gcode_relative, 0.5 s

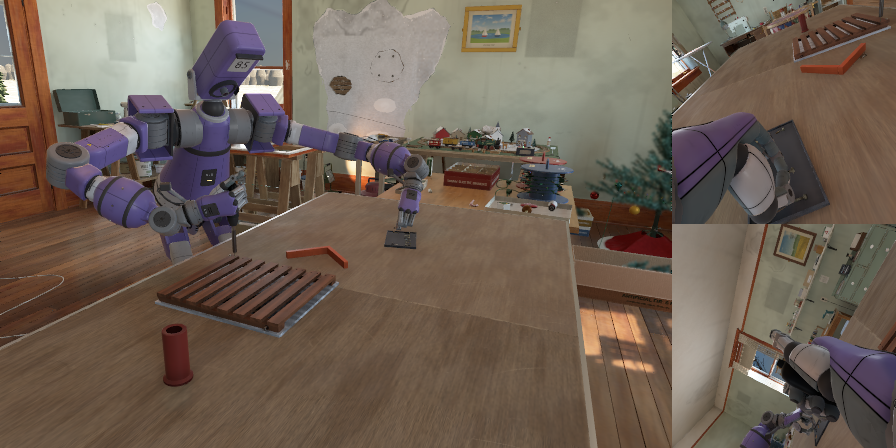R 490 -64 973, -32 90 30, 95 31 8, 0, tips 67 95 79, 21 34 77, 5 30 66, -11 30 64. L 555 431 782, -12 -15 -98, -76 65 0, 0, tips 18 -40 106, 19 -52 108, 7 -45 63, -10 -43 56. Base. Camera 1610 -568 1237, -78 56 -29, 57 82 2

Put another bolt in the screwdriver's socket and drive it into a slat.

T1 G91 G1 X-0.6 Y0.5 Z-1.5
T2 G91 G1 X0.1 Y0.0 Z5.9
